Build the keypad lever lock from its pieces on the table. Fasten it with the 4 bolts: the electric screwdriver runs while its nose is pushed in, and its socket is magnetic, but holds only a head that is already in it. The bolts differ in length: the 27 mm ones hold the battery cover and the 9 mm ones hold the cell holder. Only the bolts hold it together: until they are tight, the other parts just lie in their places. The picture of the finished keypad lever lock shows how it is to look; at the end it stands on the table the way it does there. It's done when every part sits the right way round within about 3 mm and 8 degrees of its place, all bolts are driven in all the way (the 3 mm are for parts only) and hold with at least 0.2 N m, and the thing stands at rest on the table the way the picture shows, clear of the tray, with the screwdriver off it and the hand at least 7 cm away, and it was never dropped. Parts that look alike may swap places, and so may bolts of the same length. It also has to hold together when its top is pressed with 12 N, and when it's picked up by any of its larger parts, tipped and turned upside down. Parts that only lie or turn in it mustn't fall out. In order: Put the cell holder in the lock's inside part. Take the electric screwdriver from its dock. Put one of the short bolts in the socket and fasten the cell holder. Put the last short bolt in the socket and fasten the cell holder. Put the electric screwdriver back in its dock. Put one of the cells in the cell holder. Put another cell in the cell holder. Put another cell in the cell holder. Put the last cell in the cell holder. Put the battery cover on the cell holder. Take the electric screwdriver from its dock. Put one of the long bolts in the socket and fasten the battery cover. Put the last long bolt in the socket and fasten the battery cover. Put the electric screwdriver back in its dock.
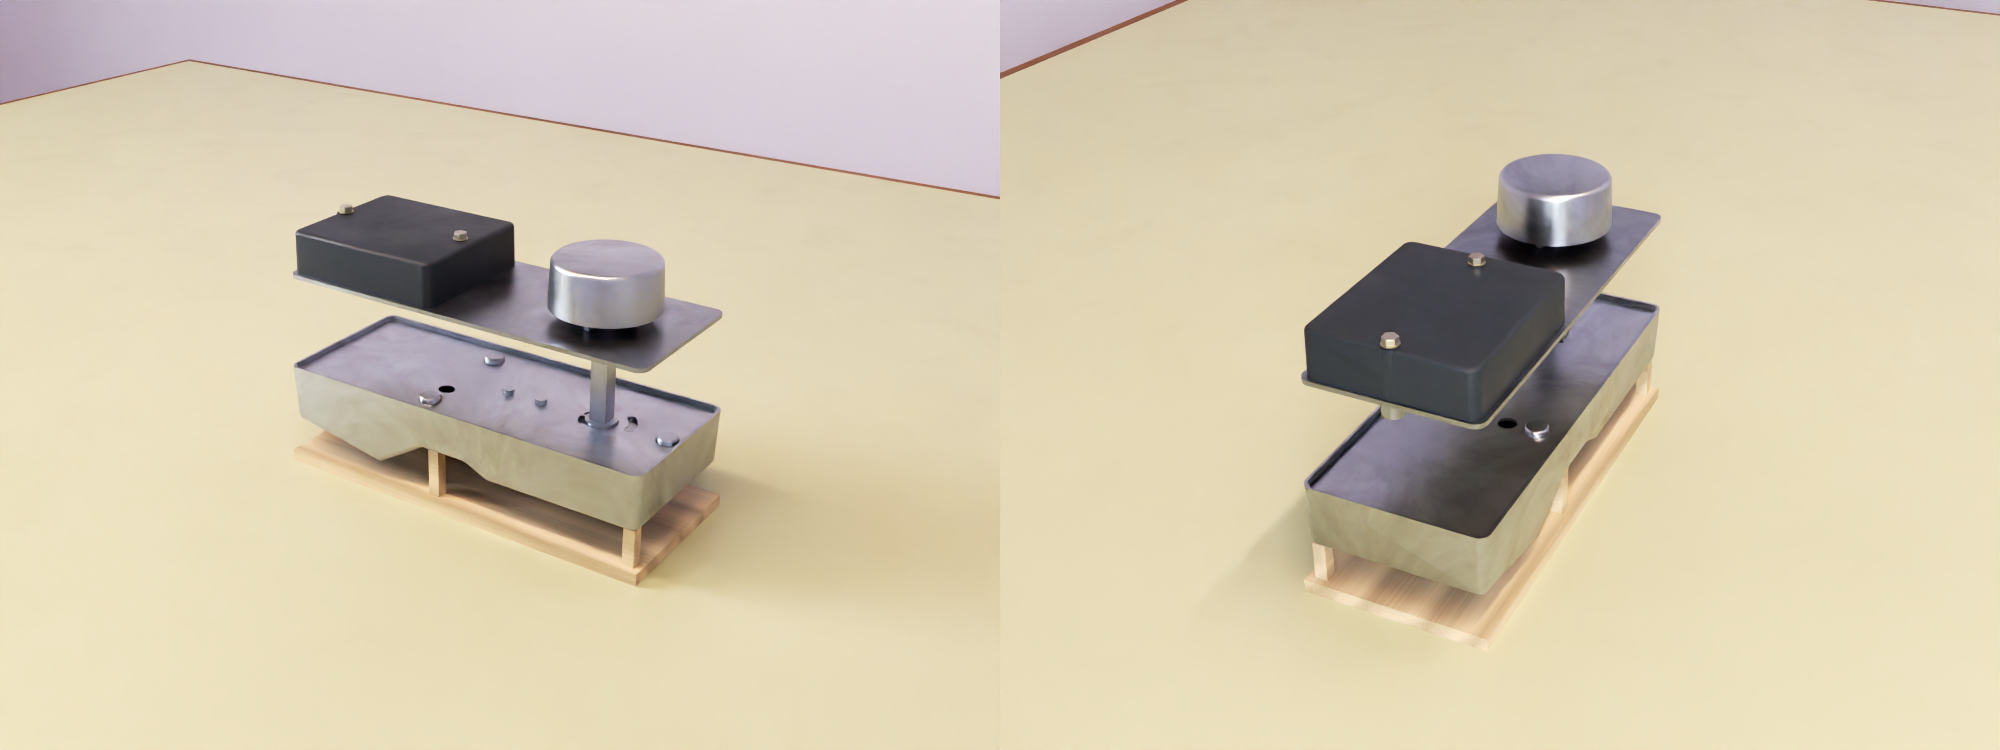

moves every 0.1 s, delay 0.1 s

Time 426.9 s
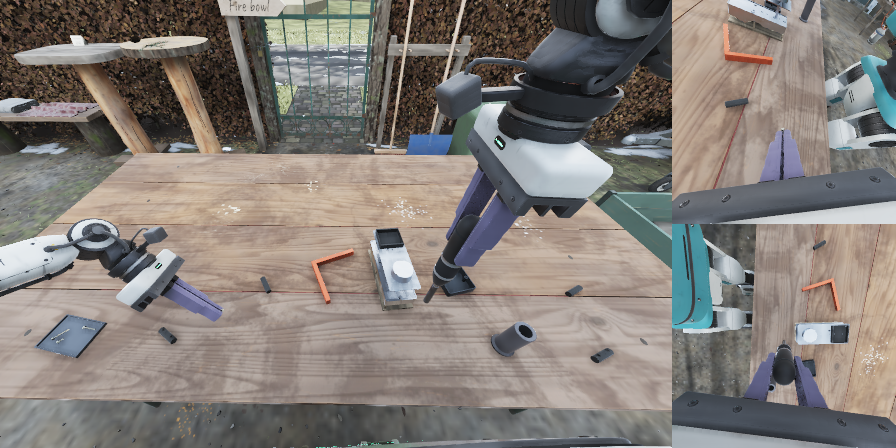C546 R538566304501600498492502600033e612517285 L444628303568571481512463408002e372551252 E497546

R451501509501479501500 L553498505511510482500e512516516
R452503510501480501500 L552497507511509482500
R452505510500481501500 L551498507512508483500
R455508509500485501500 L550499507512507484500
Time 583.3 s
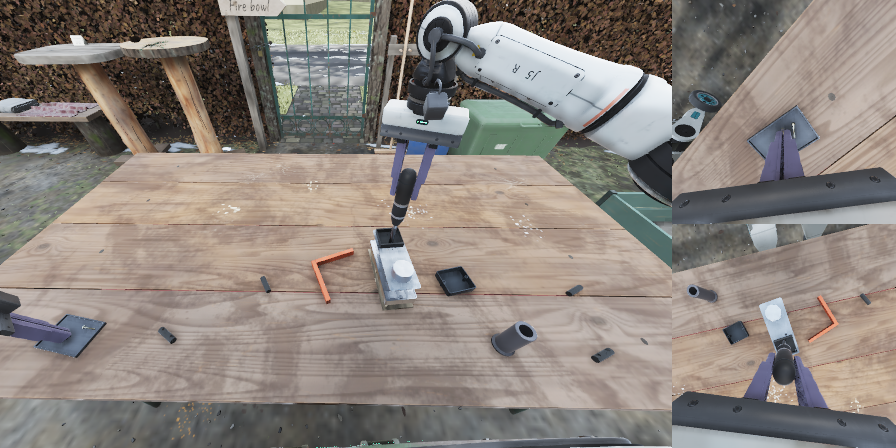C546 R537578347502600499407502536033e593528299 L345638297509599511423500564002e365540226 E497546

R500492499 L526481502500515497500
R500486499 L537481503501521496500
R499483499e498488500 L545484503502527495500
R497482498500501500500 L549487504503531493500
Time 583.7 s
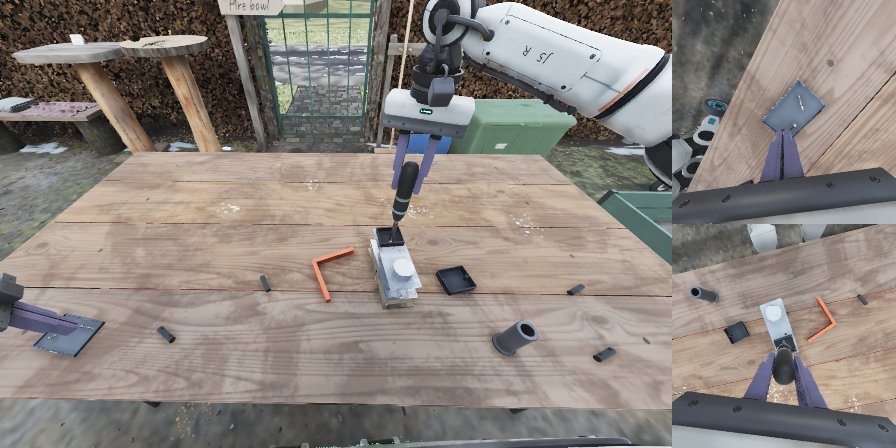C546 R536572347501600499406501535033e592524299 L359630296517598509445502583002e365538221 E497546

R494479494500503499500e496482498 L549491506504533492500
R489479487500506499500e497476495 L547494505505534492500
R482481478501510500500e498475494 L544495504507534492500
R476486470500514500500 L543496503508533492500
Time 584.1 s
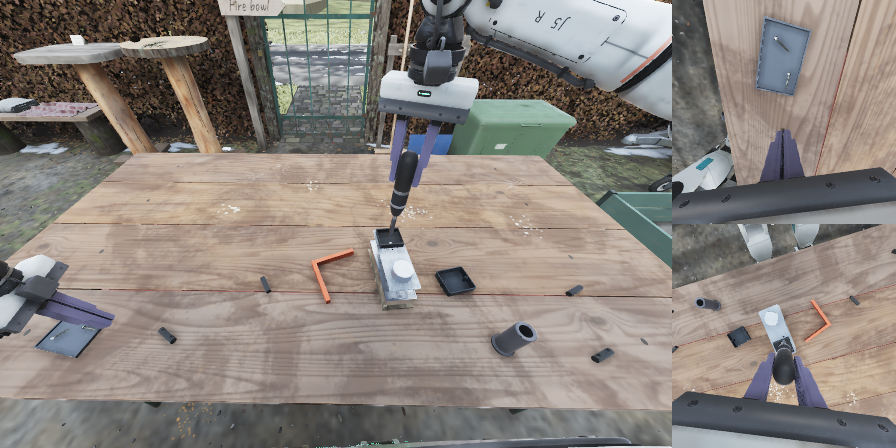C546 R530564340502600500412501548033e592515297 L383627300533594503501496600002e365539226 E497546

R471492465500518500500 L541498503509533491500
R469498463500520500500e492490499 L540499504510532491500
R469500463499520501500 L539498503512532490500
R470503463499520501500 L538498501513532490500
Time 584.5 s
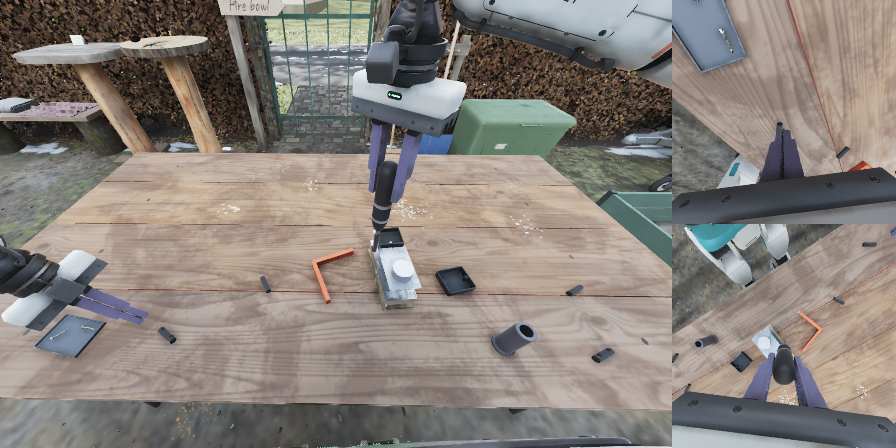C547 R518564326501600500427501568033e588511297 L399627300545589499541480589002e365542229 E497546

R471508464500519500500 L536498502514531490500
R474513468500517500500 L535498503515530489500
R478515474499514501500 L535499503516529489500
R484516481499509501500 L535498503518529489500e503503513
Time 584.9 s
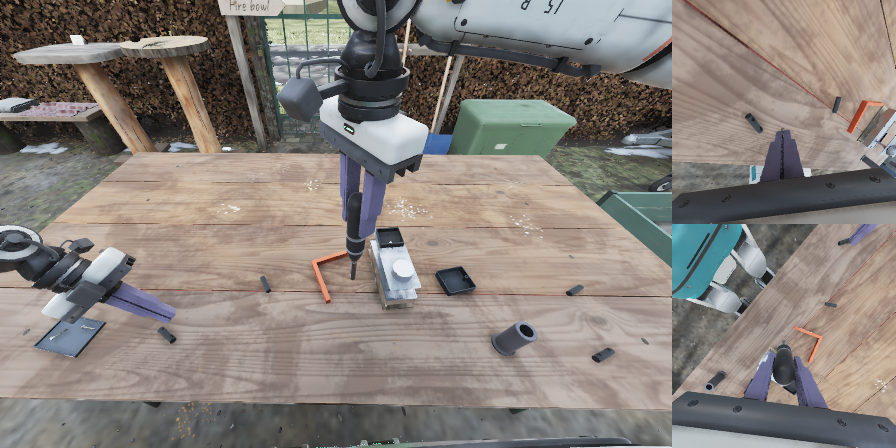C546 R507569312501600499447501585033e582509299 L415626301557582495571454554002e366544235 E497546

R490516489500505500500 L536497503519528488500
R496513495500503500500 L536498504519527488500
R499510499 L536499503520526488500
R501506501 L536498503521526487500
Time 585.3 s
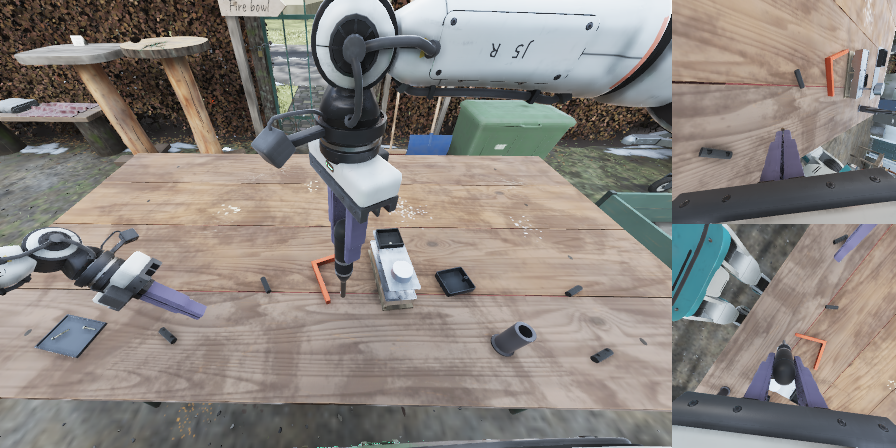C546 R505576309501600499452501588033e581511299 L431625303568573490573432504002e368548243 E497546

R501503500 L537497502522525487500
R501501499 L537497503523523487500
R500500499 L538498504524522486500
L538499506525522486500
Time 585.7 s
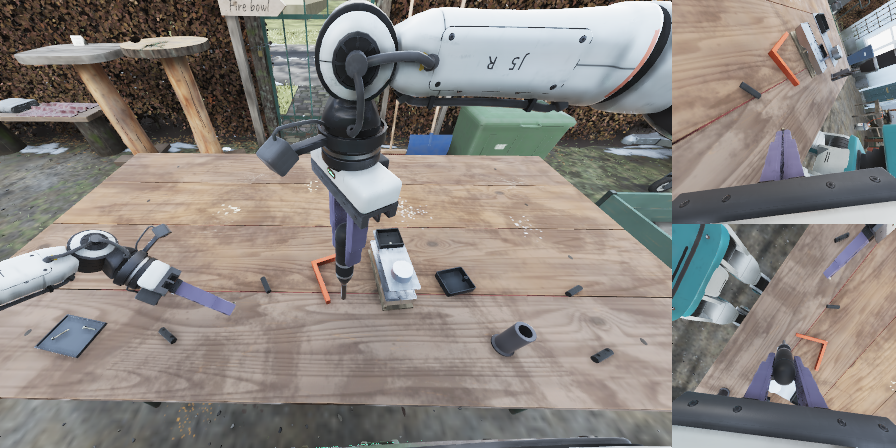C546 R505577309501600499452501588033e581512299 L450625304579560486546427449002e372554249 E497546

L539499505526521486500e511516517
L540499504526519485500
L542499504527518485500
L544500503527517485500
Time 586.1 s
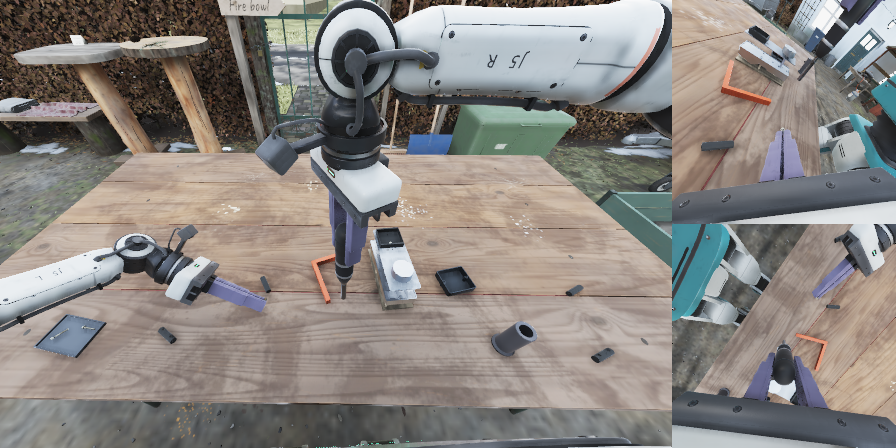C546 R505576309501600499452501588033e581511299 L465624306586549483515445418002e377562256 E497546

L547500504527515485500
L549501504526514486500
L549503503525512487500
L546504501521509489500e524522512
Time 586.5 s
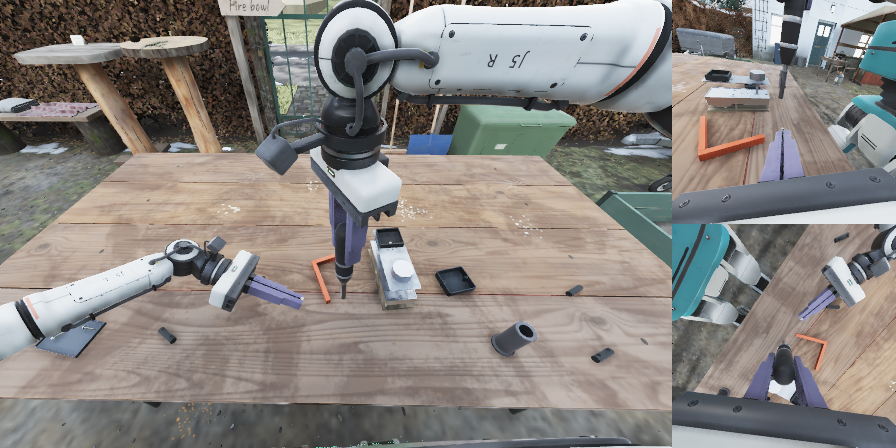C546 R505576309501600499452501588033e581511299 L487625308591537480486482403002e388574263 E497546

L539504499515506492500
L530503498510503495500
L521502497505501497500
R500499500 L514501497
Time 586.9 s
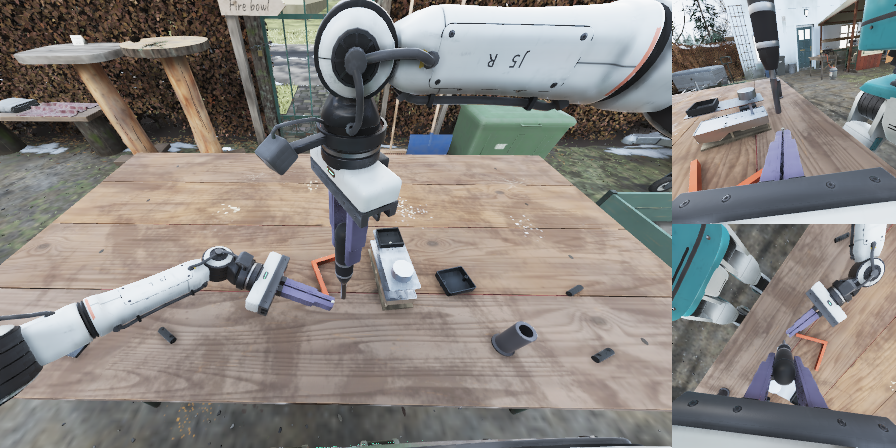C546 R504577309501600499451501587033e580512300 L500628307593531481480500402002e395581264 E497546

L511500497
L508499498
L505500498
hold
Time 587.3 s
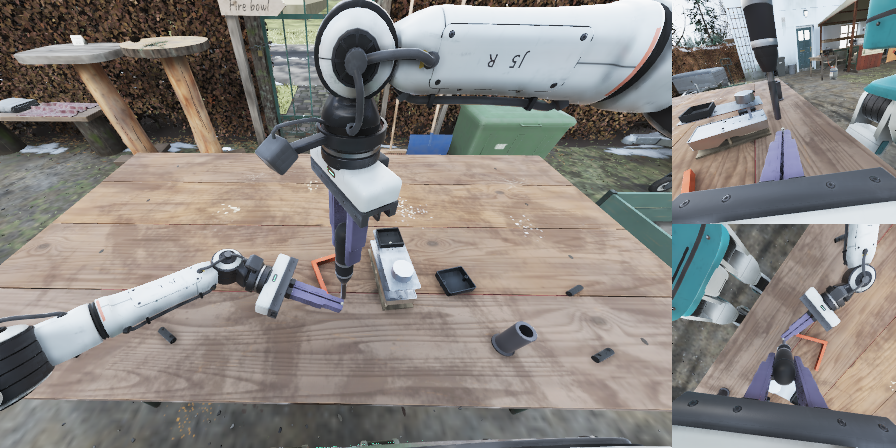C546 R505577309501600499451501587033e580512300 L504628306593531481480500402002e396582265 E497546

hold
hold
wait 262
R501501500
R501502499
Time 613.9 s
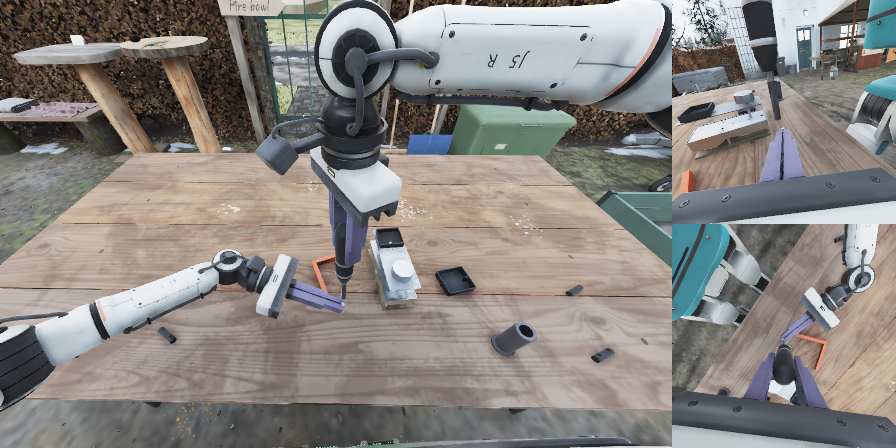C546 R505578309501600499451501587033e580512300 L504628306593531481480500402002e396582265 E497546

R501503498
R500504498
R500504498
R500504498
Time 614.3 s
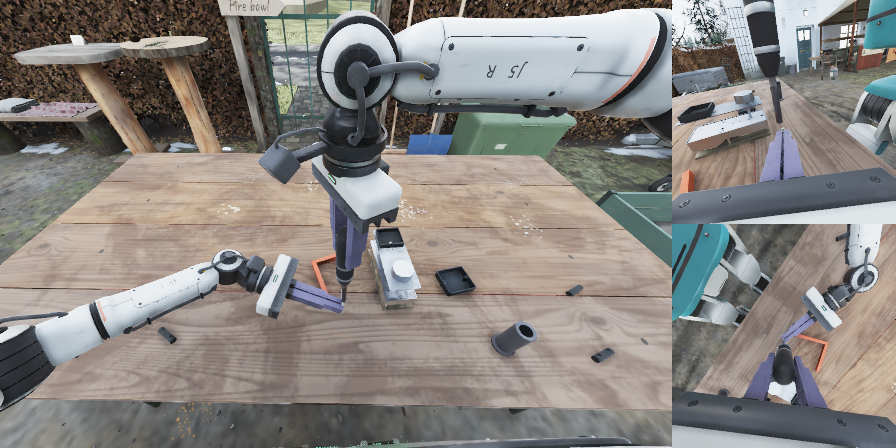C546 R505579308501600499451501587033e581513300 L504628306593531481480500402002e396582265 E497546

R500504498e500499500
R500504499
R500503499
hold
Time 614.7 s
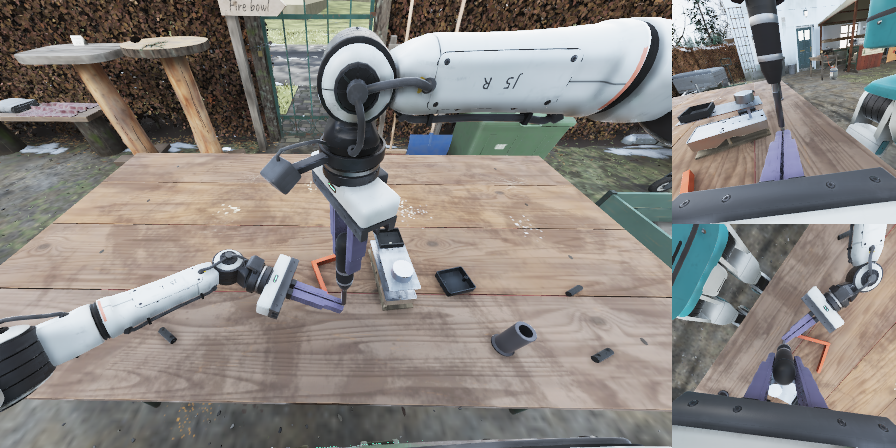C546 R506581308501600499452501588033e581513300 L505627306593531480479500402002e397581266 E497546

R500500500
hold
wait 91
R499500500
R499501500
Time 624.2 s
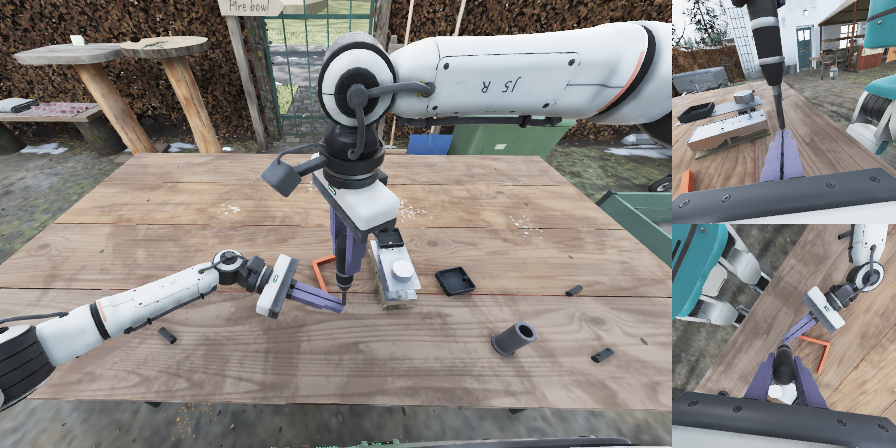C546 R505582308501600499452501588033e581513300 L505627306593531480479500402002e397581266 E497546

R500501500
R500501500500496500500
R500501500500489500500
R500501500500484500500
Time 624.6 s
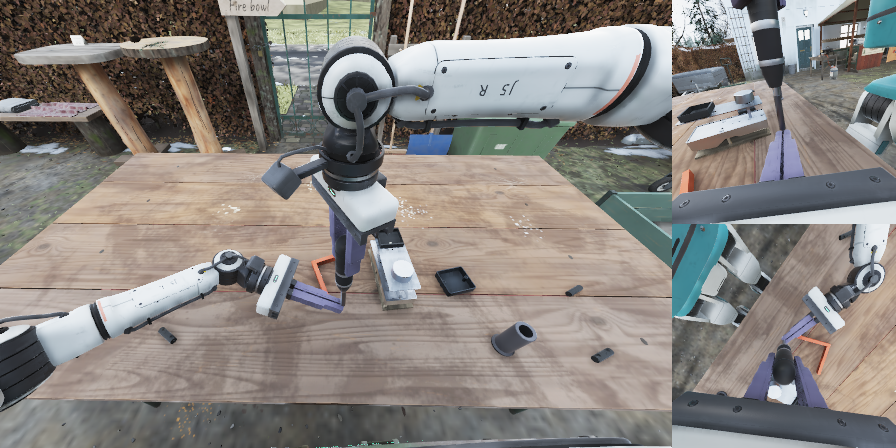C546 R505582308501600499445501584033e581514300 L505628306593532480479500402002e397581266 E497546

R500500500500483500500
R500500500500483500500
R500501500500483500500
R500501500500483500500
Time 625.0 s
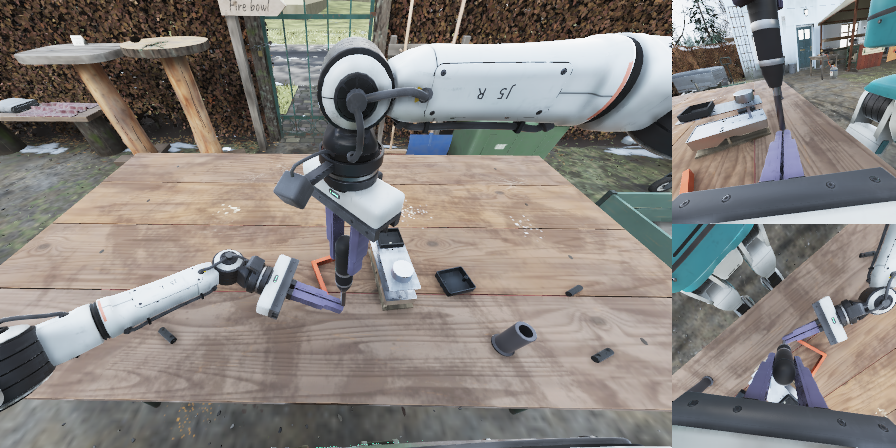C546 R505582308501600499425501566033e581516301 L505628306593532480479500402001e397581266 E497546

R500500500500482500500
R500500500500482500500
R500500500500483500500
R500501500500483500500
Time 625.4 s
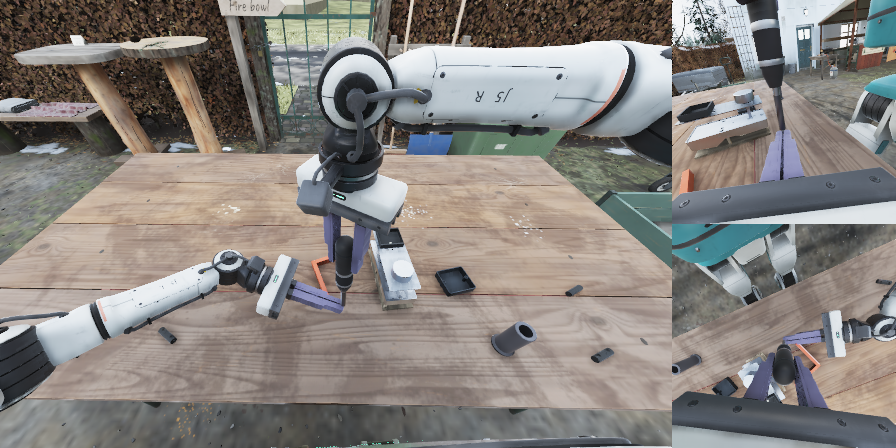C546 R505582307501600499411501546033e581517301 L505628306593532480479500402001e397581266 E497546

R500501499500483500500
R500500499500483500500
R500500500500483500500
R500500500500483500500
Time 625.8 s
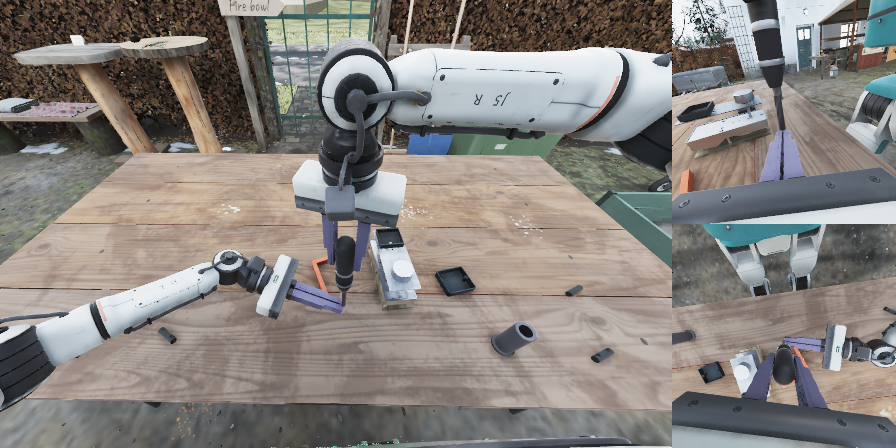C546 R504582307501600500402501518033e581519302 L505628306593532480479500402002e397581266 E497546

R500500500500483500500
R500500500500483500500
R500501500500482500500 L500499500
R500500500500486500500
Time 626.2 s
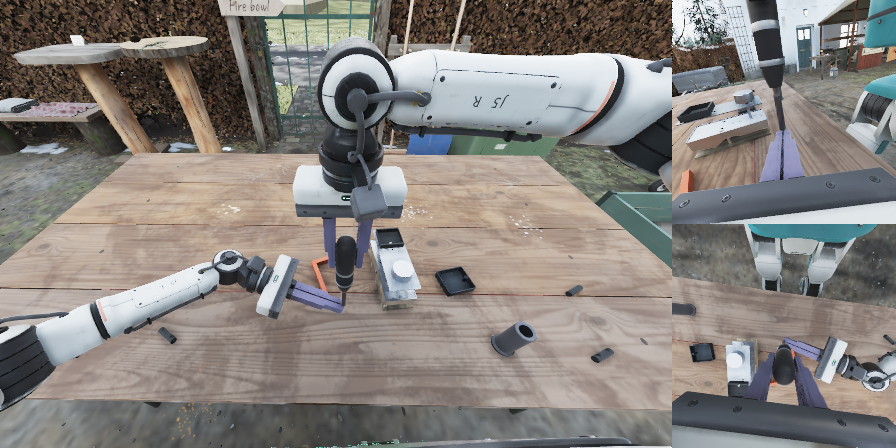C546 R504582306501600500400501491033e581521302 L505628306593532480479500402001e397581266 E497546

R500500500500494500500
hold
R500500499500500500500
hold
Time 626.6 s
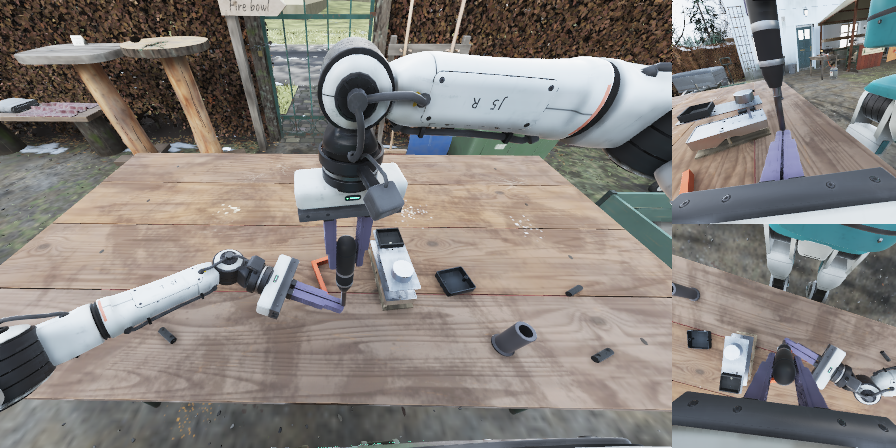C546 R504582306501600500401501485033e581521302 L505627306593532480479500402001e397581266 E497546

R500500500
hold
hold
hold
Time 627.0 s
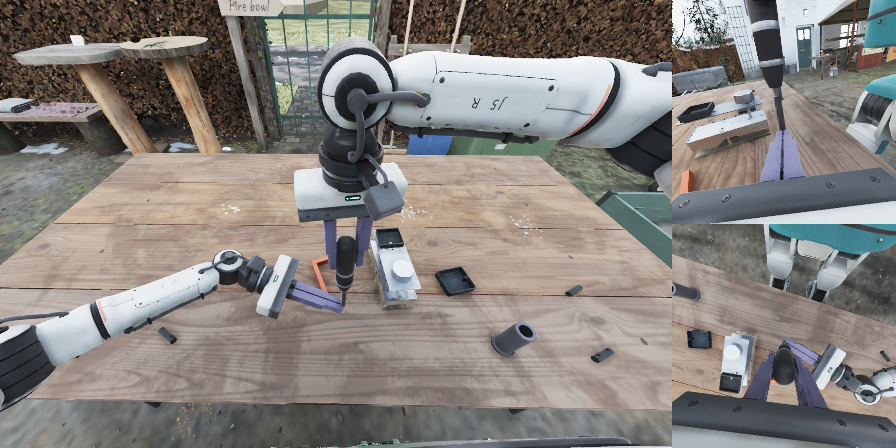C546 R505582306501600500401501485033e581521302 L505627306593532480479500402001e397581266 E497546

Re496529506
hold
hold
L500499500500500499500
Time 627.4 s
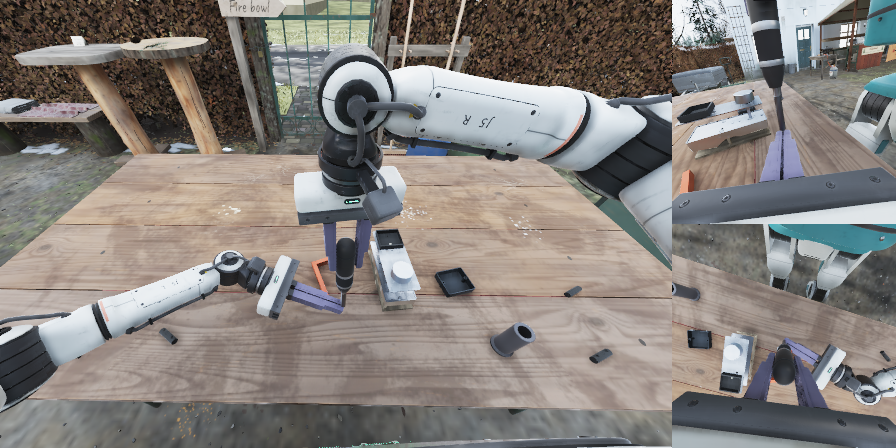C546 R505584306501600500401501485033e580529304 L505629306593532480479500402001e397582266 E497546

hold
hold
hold
hold
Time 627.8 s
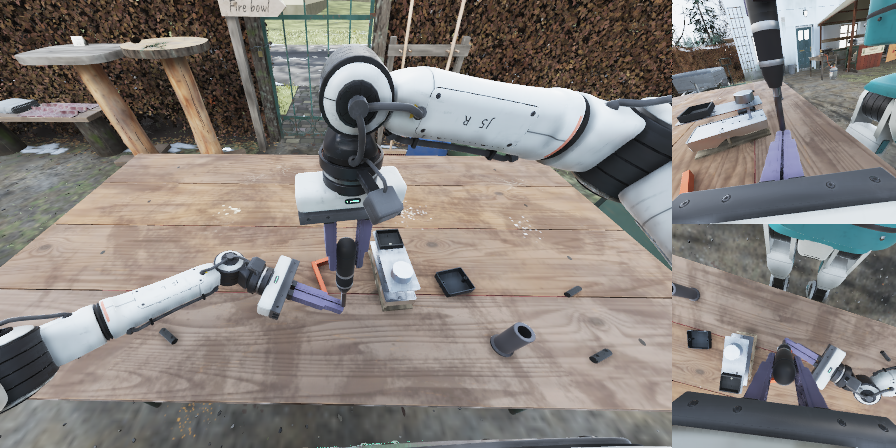C546 R505583306501600500401501485033e580529303 L505629306593531480479500402001e397582266 E497546

hold
hold
hold
hold
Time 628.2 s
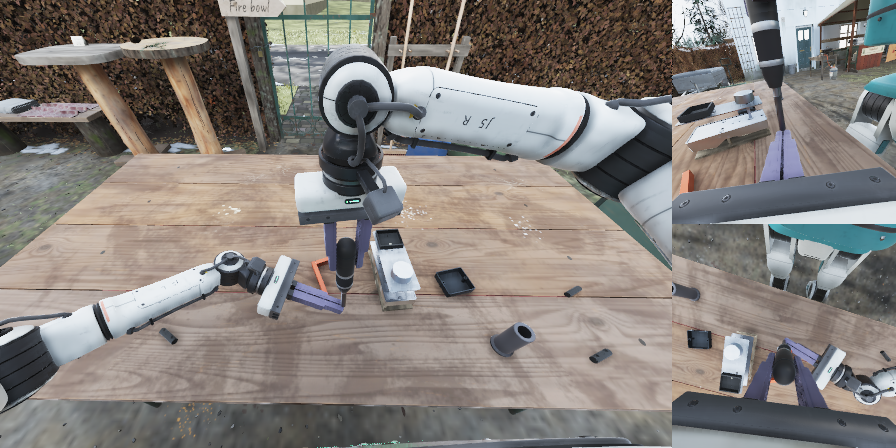C546 R505583306501600500401501485033e580529303 L505629306593531480479500402001e397582266 E497546

hold
hold
hold
hold
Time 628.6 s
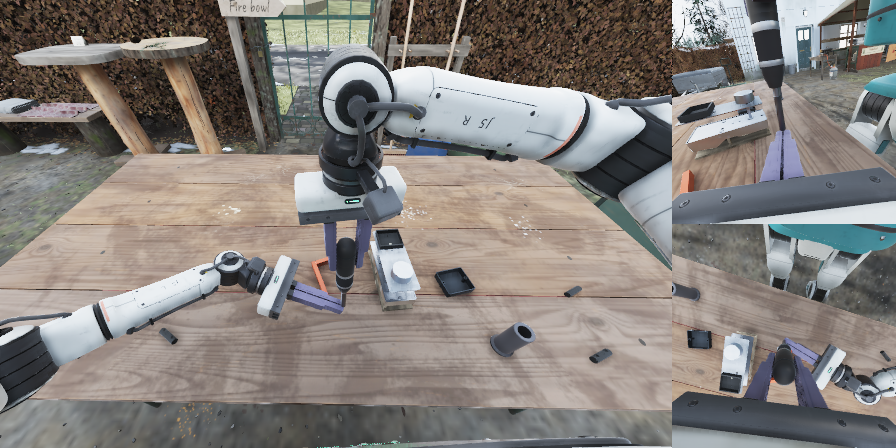C546 R505583306501600500401501485033e580529303 L505629306593531480479500402001e397582266 E497546

hold
hold
hold
hold
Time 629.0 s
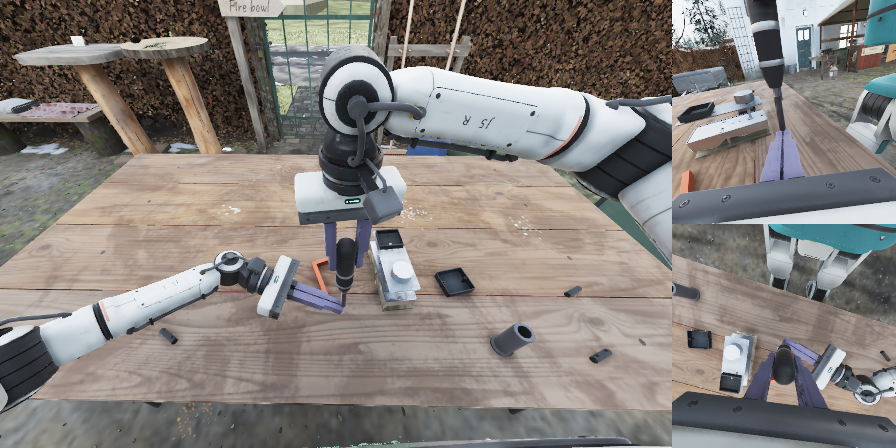C546 R505583306501600500401501485033e580529303 L505629306593531480479500402001e397582266 E497546

hold
hold
hold
hold
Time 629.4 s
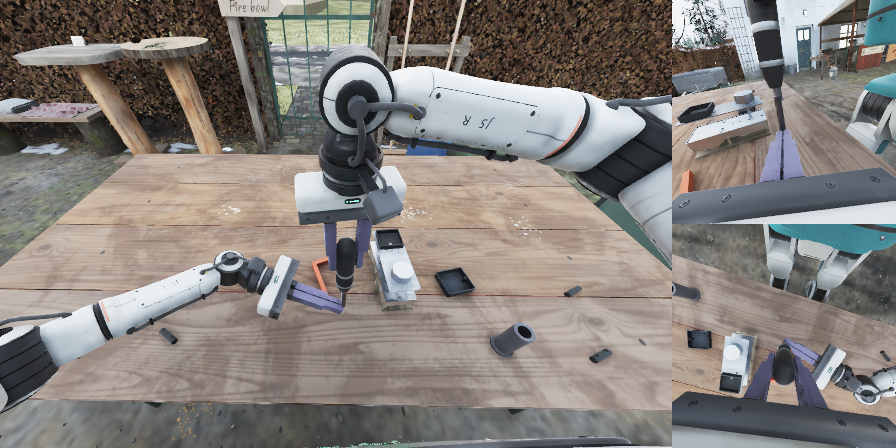C546 R505584306501600500401501485033e580529303 L505629306593531480479500402001e397582266 E497546

hold
hold
hold
hold
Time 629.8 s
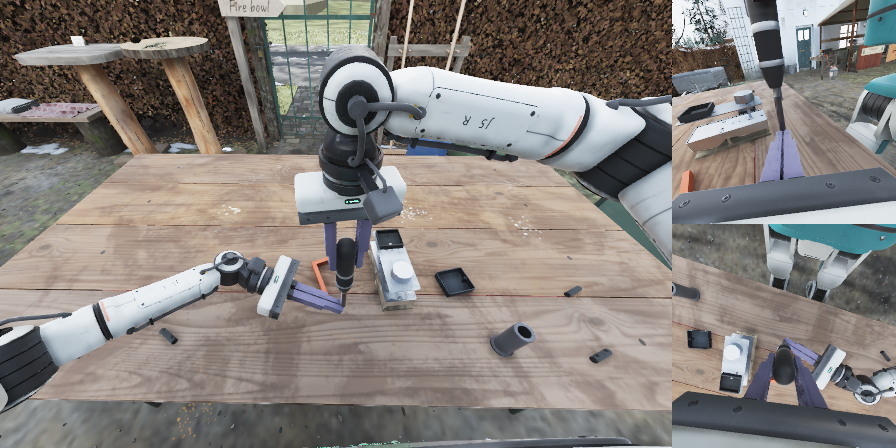C546 R505584306501600500401501485033e580529303 L505628306593531480479500402001e397582266 E497546

hold
hold
hold
hold
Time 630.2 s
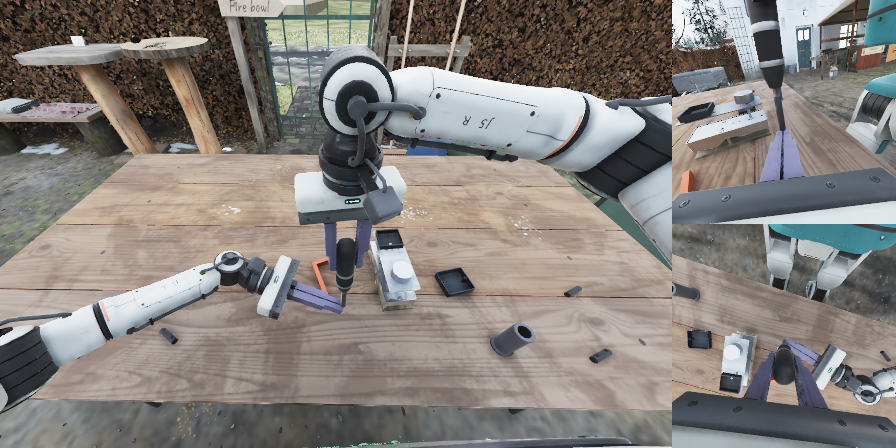C546 R505584306501600500401501485033e580529303 L505628306593531480479500402001e397582266 E497546

hold
hold
hold
hold
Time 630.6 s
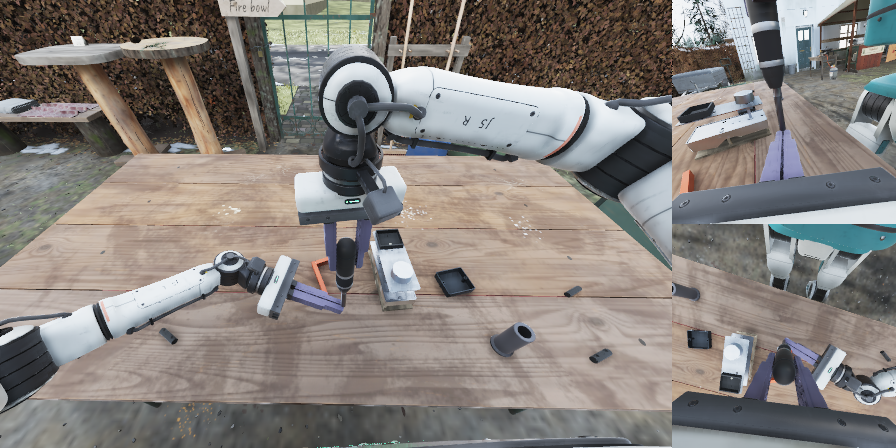C546 R505584306501600500401501485033e580529303 L505628306593531480479500402001e397582266 E497546

hold
hold
hold
hold
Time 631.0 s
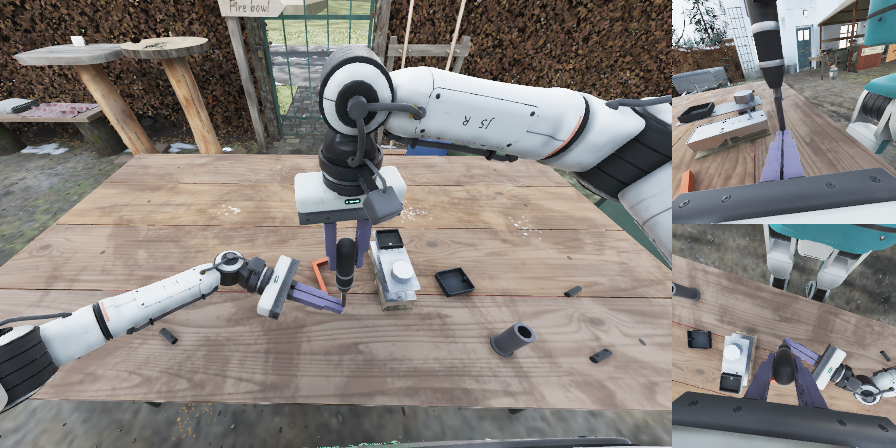C546 R505584306501600500401501485033e580529303 L505628306593531480479500402001e397582266 E497546

hold
hold
hold
hold
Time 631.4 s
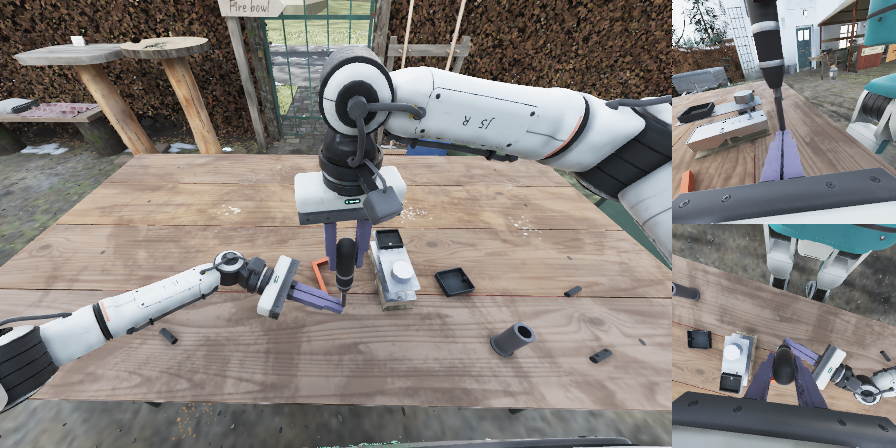C546 R505584306501600500401501485033e580529303 L505628306593531480479500402001e397582266 E497546

hold
hold
hold
hold
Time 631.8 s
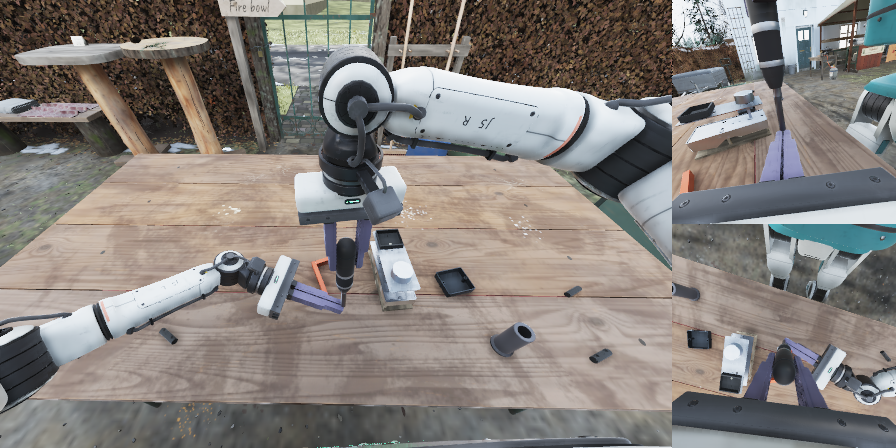C546 R505584306501600500401501485033e580529303 L505628306593531480479500402001e397582266 E497546

hold
hold
hold
hold
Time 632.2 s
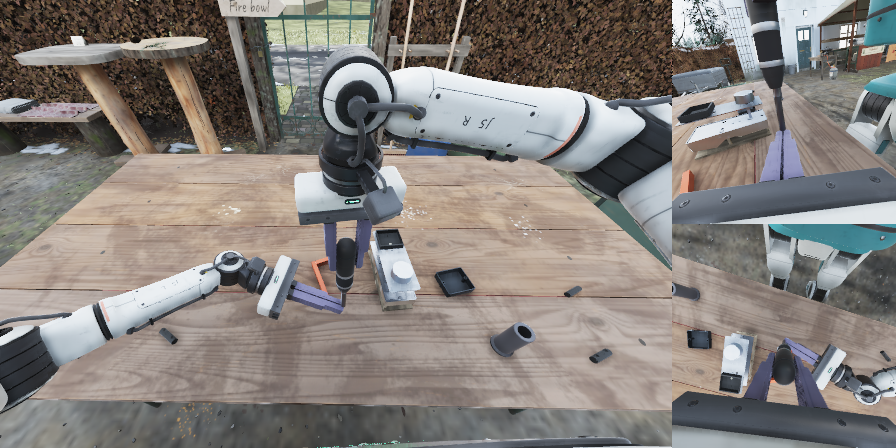C546 R505584306501600500401501485033e580529303 L505628306593531480479500402001e397582266 E497546

hold
hold
hold
hold
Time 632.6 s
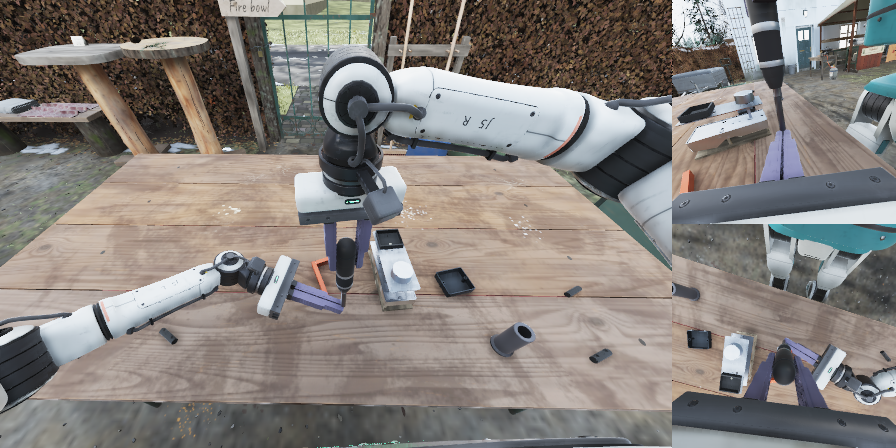C546 R505584306501600500401501485033e580529303 L505628306593531480479500402001e397582266 E497546

hold
hold
hold
hold
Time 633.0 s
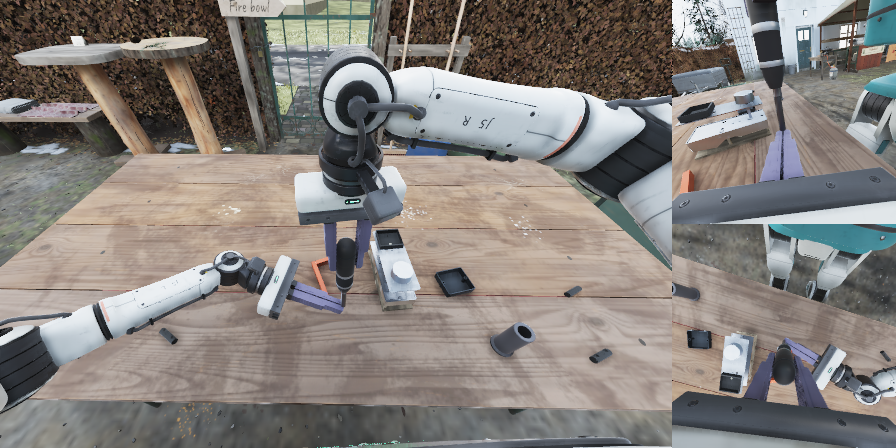C546 R505584306501600500401501485033e580529303 L505628306593531480479500402001e397582266 E497546

hold
hold
hold
hold
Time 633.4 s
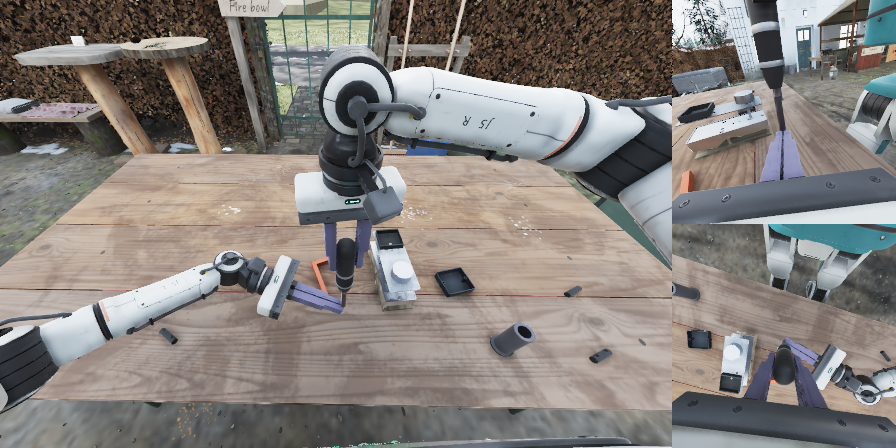C546 R505584306501600500401501485033e580529303 L505628306593531480479500402001e397582266 E497546

hold
hold
hold
hold
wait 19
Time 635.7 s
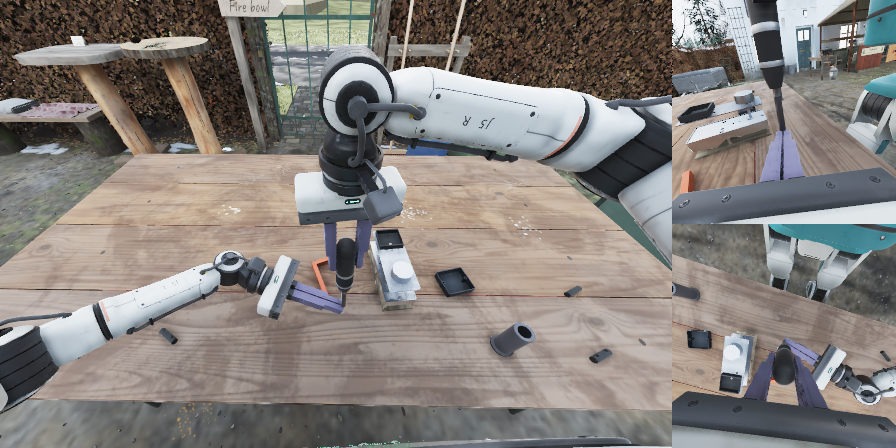C546 R505584306501600500401501485033e580529303 L505628306593531480479500402001e397582266 E497546

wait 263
L500500500500500500514
L500500500500500500513
hold
hold
hold
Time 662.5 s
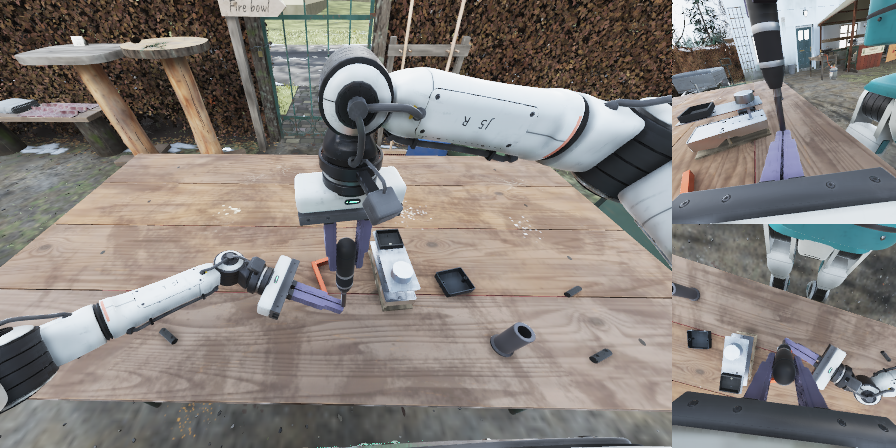C546 R504584306501600500401501485033e580529303 L505628306593531480479500402014e397582266 E497546

hold
hold
L498501500
R500498499 L494501500
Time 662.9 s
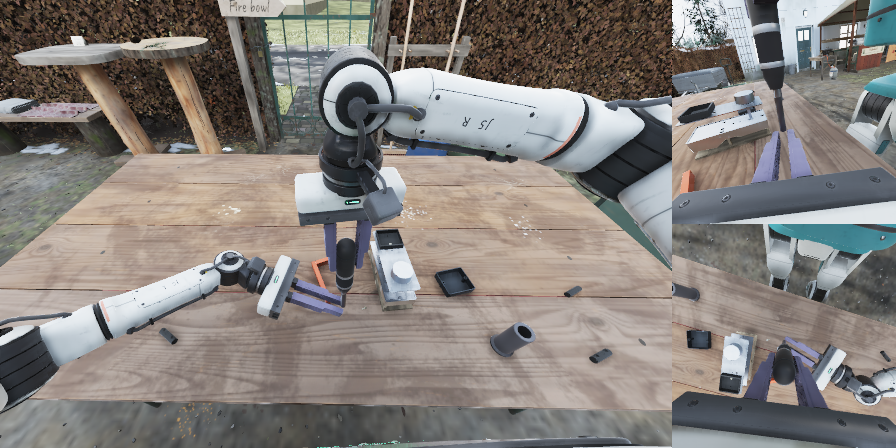C546 R505584306501600500401501485033e580529303 L505629306593531480479500402014e397582266 E497546

L489500501
L484499503
R500498500 L476497506
R500498501 L470496506499500503500
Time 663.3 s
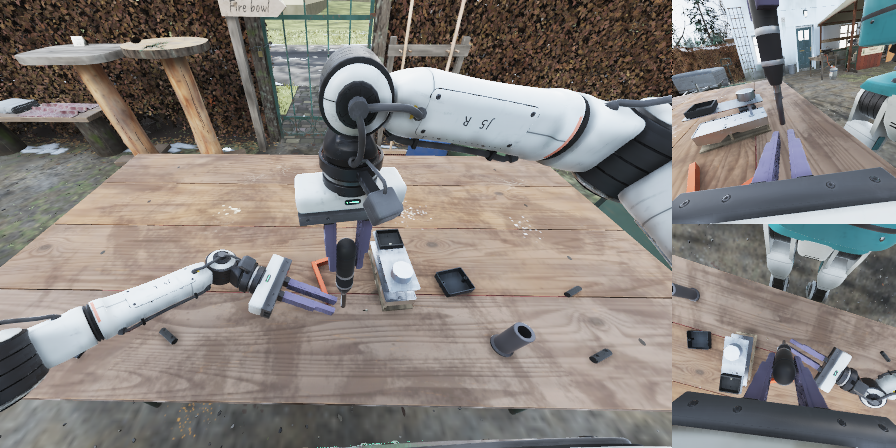C546 R505583306501600500401501485033e580529304 L495628308593532480479499402014e394580265 E497546

R500497502 L468495504498499508500
R502494503500501500500 L472495501496497514500
R504489505500502500500 L478498496494494521500
R507485509500503500500e506484497 L484501492493493526500
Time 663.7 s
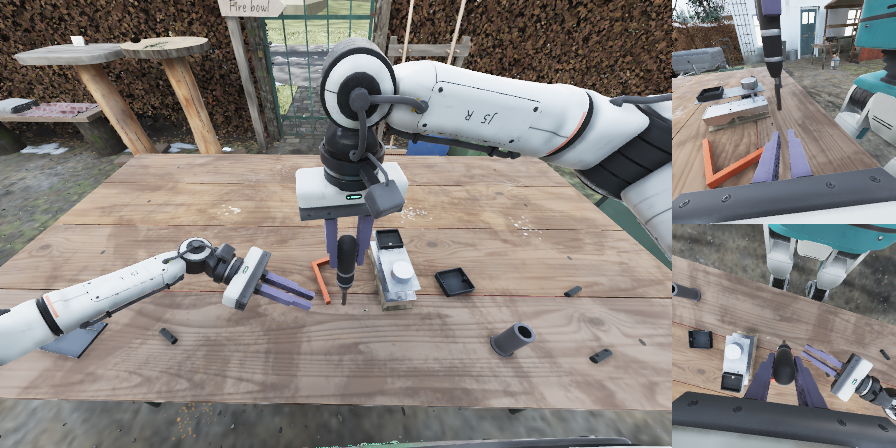C546 R505581308501600500401501487033e581528303 L485626308585549483486490402014e385570263 E497546

R510483513500504500500e508479495 L488502490492491529500
R511482517501505500500 L490503490493488531500
R512483518500506500500 L490503489494486532500
R512484519500506500500 L488502490495485531540
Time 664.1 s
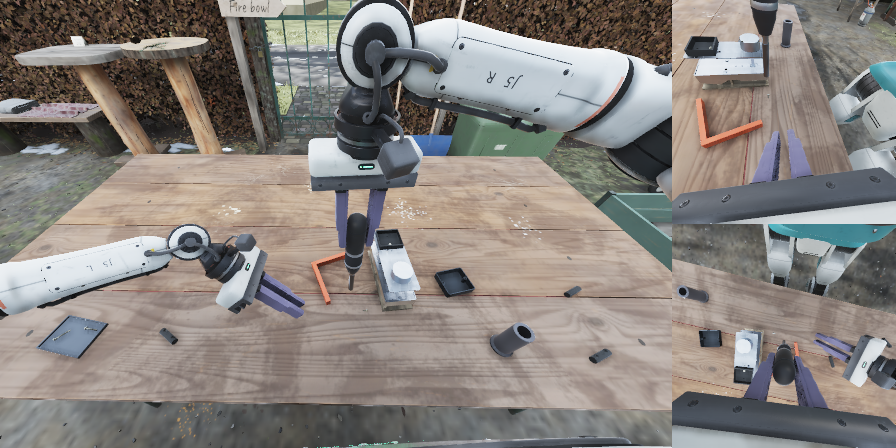C546 R510574315501600500400501494033e584522301 L480627303557581489510479403014e383554269 E497546

R513486519500507500500e507486494 L487502490497484531540
R514486520501507500500e507482493 L487503490499484530540
R516487522501507500500 L488504490501484528540
R516489522501508500500 L490505491502486524530
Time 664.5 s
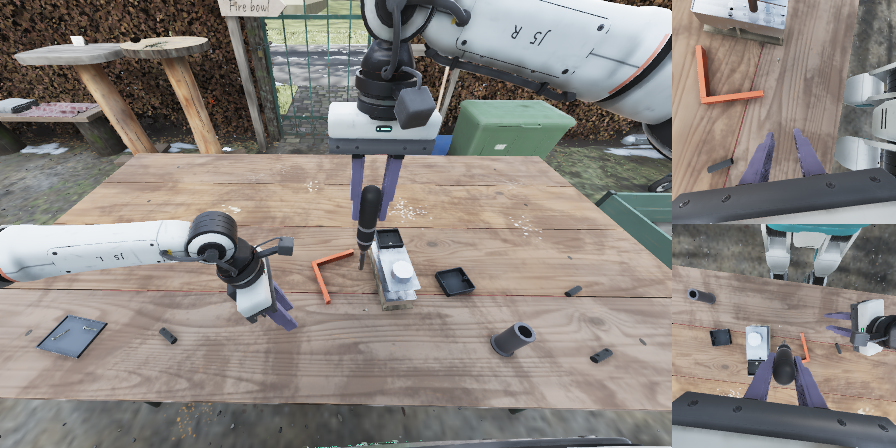C546 R517567325501600500400501506033e587516299 L475627298513599498544492411064e393546281 E497546

R515492523500508500500 L492508493502489517500
R514493524500507500500 L495510494501493511500e518499513
R514494523500507499500 L498511496500497505500
R514495523501508499500 L499510498
